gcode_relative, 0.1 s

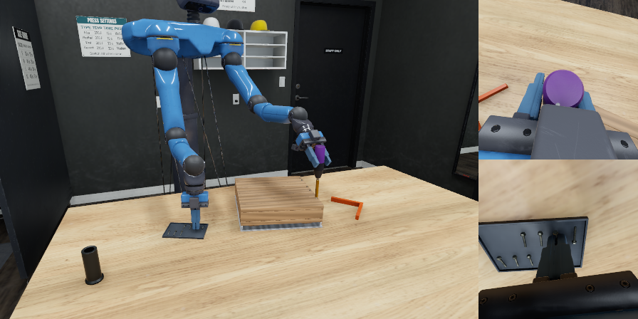R 528 -417 779, 12 -12 -99, 68 74 0, 2. L 819 -59 1002, 70 -32 -64, -43 -90 -1, 41. Base. Camera 1286 -963 1317, -67 68 -30, 72 70 -1

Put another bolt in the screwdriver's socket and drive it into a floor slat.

T1 G91 G1 X0.3 Y-0.1 Z7.9 A0.0 B0.0 C0.0 S3.3
T2 G91 G1 X0.0 Y0.0 Z0.0 A0.0 B0.0 C0.0 S30.9
